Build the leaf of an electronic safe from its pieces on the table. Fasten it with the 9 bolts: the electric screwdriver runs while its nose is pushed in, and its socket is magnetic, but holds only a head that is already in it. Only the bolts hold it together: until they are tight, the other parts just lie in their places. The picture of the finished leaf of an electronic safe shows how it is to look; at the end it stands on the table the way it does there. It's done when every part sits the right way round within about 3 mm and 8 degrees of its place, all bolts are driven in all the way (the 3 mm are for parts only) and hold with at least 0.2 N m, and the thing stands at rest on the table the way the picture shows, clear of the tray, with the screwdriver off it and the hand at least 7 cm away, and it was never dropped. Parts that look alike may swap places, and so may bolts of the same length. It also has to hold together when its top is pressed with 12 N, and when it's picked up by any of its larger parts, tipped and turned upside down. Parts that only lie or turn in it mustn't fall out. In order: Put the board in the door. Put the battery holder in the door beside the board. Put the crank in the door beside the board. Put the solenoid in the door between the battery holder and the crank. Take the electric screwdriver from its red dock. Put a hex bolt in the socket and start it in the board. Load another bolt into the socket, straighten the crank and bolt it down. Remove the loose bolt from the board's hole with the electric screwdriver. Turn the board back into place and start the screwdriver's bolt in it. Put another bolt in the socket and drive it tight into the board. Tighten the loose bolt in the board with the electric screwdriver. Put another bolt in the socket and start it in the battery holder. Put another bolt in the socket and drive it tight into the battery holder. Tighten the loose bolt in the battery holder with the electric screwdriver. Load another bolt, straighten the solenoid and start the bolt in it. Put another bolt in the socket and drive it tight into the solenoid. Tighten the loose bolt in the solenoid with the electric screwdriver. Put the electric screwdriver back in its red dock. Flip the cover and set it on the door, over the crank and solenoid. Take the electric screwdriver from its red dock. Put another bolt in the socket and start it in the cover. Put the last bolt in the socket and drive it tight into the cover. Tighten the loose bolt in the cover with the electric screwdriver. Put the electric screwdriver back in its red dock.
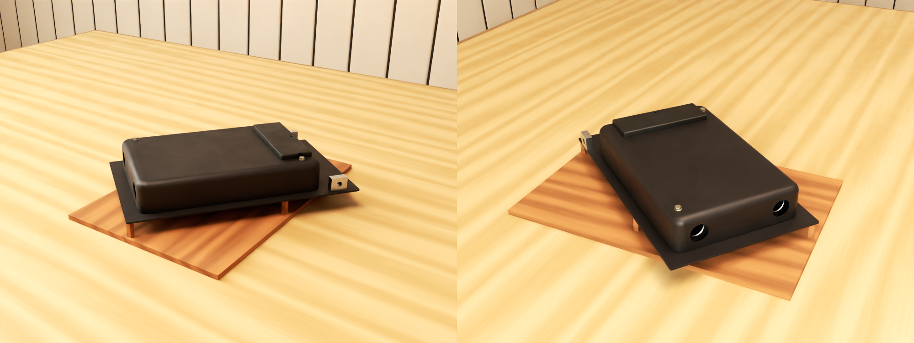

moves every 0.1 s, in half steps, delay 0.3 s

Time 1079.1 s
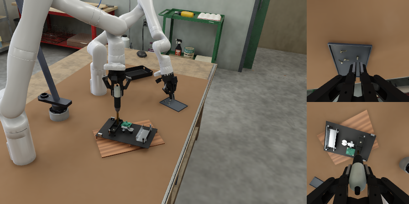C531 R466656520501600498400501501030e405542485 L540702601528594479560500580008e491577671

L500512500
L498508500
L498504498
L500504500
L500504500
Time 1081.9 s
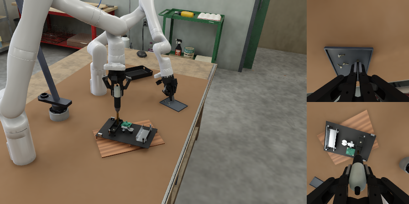C531 R466656520501600498400501501030e405542485 L540705601527594478563500577002e493579672

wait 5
R500496500 L500496500
R500492500 L500492500
R500482500 L500476500
R500470502 L500462500
R505458507 L497450494503496504500
R512450514 L490448485507490511500
R525440525 L478450471512482518500
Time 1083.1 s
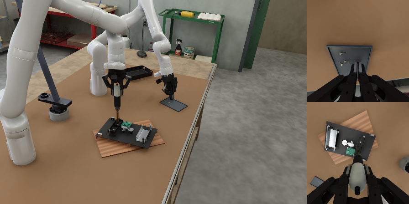C531 R466654520501600498400501501030e405542484 L540702601527594478563500578002e492578672

R536438535 L467460459517474526500
R545440544 L458472448520466535500
R548444549 L455478442521462539500
R544456546500500498500 L450484439519462543500
R537468539 L448484435516462545500
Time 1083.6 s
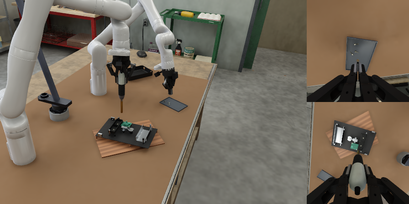C531 R472640526501600498400501501030e406542486 L536690594516598490550501586002e490570663

R527484528 L446484434514460546500
R518498517 L446480432512460548500
R511508508 L446482436508458549500
R506510503 L446482436502458549500
R500506500 L446482434498460548500
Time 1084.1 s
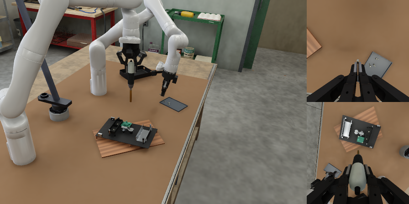C531 R481631536502600498400502501030e415548493 L523685578479598503516501599002e504573640

R498504500 L448482433496460548500e541564497
R500502500 L448484433492458547500
L450482435488458547500
R500500500 L452484435484460542500
L452488437485464540500
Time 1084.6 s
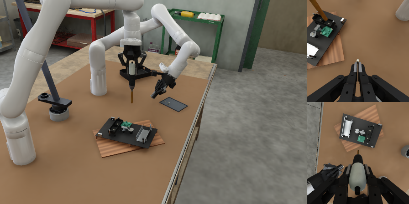C531 R482633536502600498400502501030e416549494 L510680561442581488479500598002e514586632

L451498443486470530500
L450510453489478521500
L452518463494488513500
L456524470497494506500
L464522479
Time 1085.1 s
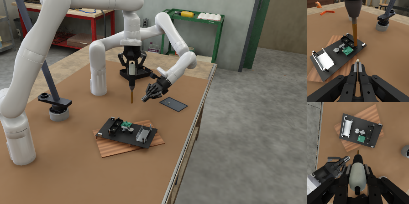C531 R482634536502600498400502501030e416549494 L497677546428556459451500587002e520600640

L474518486
L487512492
L493506495
hold
hold
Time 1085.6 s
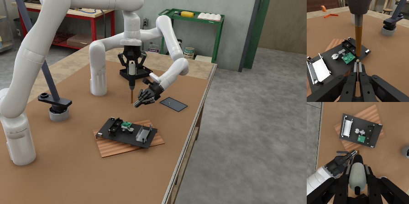C531 R482634536502600498400502501030e416549494 L489682539427552455448500585002e521604640

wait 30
R504500501
R506502503
R508504503
R508504503
R506502501
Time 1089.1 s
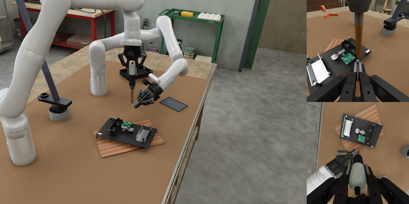C531 R483634536502600498400502501030e416549494 L488682539427552455448500585002e521604640

R502502500
R502502500
R500502500
R500502500
R498502500
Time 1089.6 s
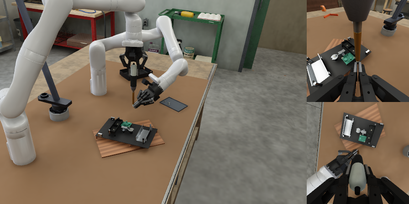C531 R484635537502600498400502501030e418550495 L488682539428552455448500585002e521604640

R500502500
R500504500
hold
R500498500 L500498500
L500498500
hold
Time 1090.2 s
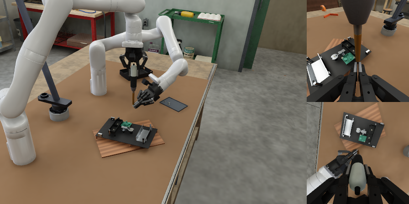C531 R484636537502600498400502501030e418550495 L488683539428553455447500585002e521604640

hold
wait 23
R500500500500496500500
R500500500500484500500
R500498500500470500500
R500498500500464500500
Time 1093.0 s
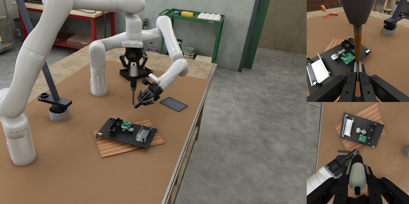C531 R484636537502600498400502500030e418550495 L488683539428553455448500585002e521604640

R500500500500464500500
R500500500500464500500
R500496500500464498500
R500498500500464500500
R500498500500464500500
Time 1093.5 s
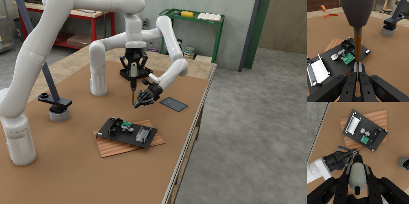C531 R484636537503600498404502473030e418550494 L488682539428553455448500585002e521604640

R500500498500464500500
R500500498500464500500
R500500498500464500500
R500500500500464500500
R500502500500464500500
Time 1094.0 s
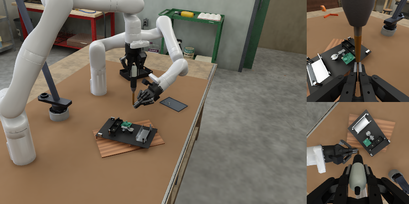C531 R484636537503600499418502443030e419549492 L488682539428552455447500585002e521604640

R500502500500464500500
R500500498500464500500
R500500500500464500500
R500500500500472500500
R502500500500484500500
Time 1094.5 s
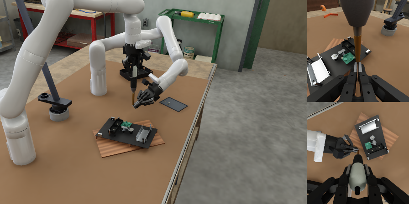C531 R484636537503600501441502419030e420549489 L488683539428553455447500585002e521604640

R500500500
hold
hold
hold
hold
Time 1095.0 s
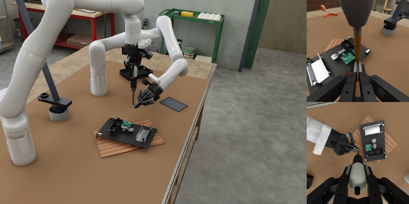C531 R484636537503600501456502410030e420549488 L488683539428553455447500585002e521604640

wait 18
L500498500500500500514
L500500500500500500505
hold
hold
hold
hold
hold
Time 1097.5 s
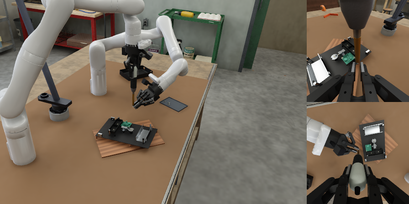C531 R484637537503600501456502410030e420549488 L488682539428553455448500585011e521604640

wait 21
L502498502
R500496500 L506496503
R500492500 L515490508
R498490498 L524484513
R495494489 L535480525503500494500
R493500477 L544482534506500489503
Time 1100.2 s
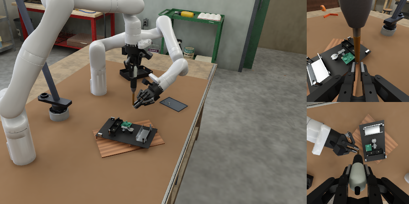C531 R484637537503600501456502410030e420549488 L489682539428553455447500585011e521604640

R489508460 L549490543509502479503
R481514443 L550502549514502472503
R477522432 L547506553517502466497
R477528428 L547512559517502462500
R480532437 L547514559520502458500
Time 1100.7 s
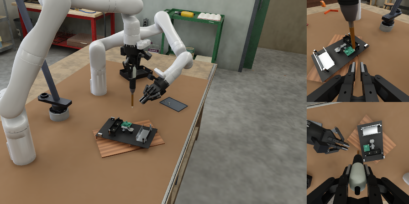C531 R483636532503600501456502410030e418547485 L498679547432560458448501585011e518597643

R483536447 L549514559520502458500
R488534466498500502500 L549512557520504458500
R495532479 L549514559522504458500
R499524492 L545512554522504458500
R498518498 L545514556522502458500
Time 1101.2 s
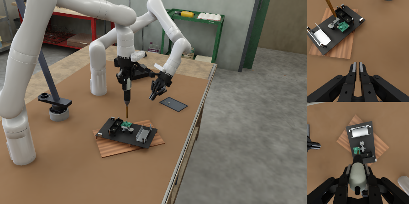C531 R478645516503600501456503410030e411542476 L510681561456585470450505587006e506578643

R500508502 L547512559522502458500
R498506502 L547510559522504458500
L547510559524504459500
L547510557523504461500
R500500500 L544512552521504464500
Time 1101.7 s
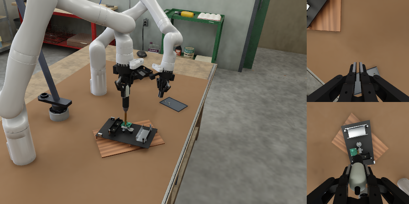C531 R477651513502600500455501410030e412543476 L522685577490599489454505589006e493561638

L538514547518502468500
L529518536516502472500
L523524527513502478500
L514532516508502487500
L505540507
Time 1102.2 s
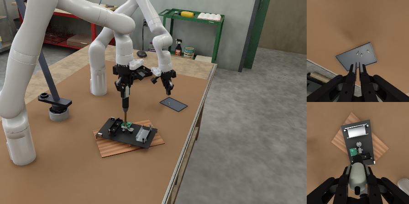C531 R477652513503600500456501410030e412543476 L534688591521597508458502591006e484552626

L500544500
L498542498500500498500
L500530500
L500520500
L500510500
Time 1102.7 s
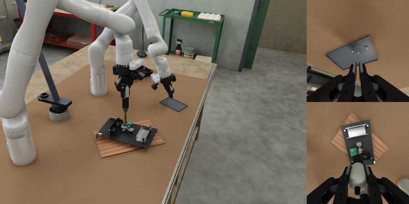C531 R477652513503600500456501410030e412543476 L537697595531594513460500592006e487554616

hold
hold
hold
hold
hold
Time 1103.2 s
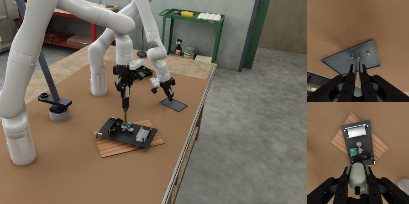C531 R477652513503600500456501410030e412543476 L537702595532594513460501592006e490557612

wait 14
R500500502
R497504504
R498506502
R500504500
R500502498
R500504500
R498504500
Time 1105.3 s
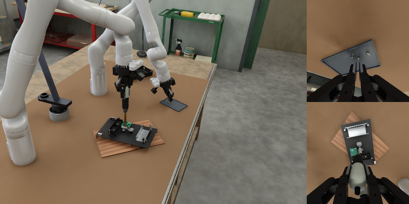C531 R477653514503600500456501410030e412543476 L537702595532594513460501591006e490557612

R500504500
R500498500
R500498500
hold
hold
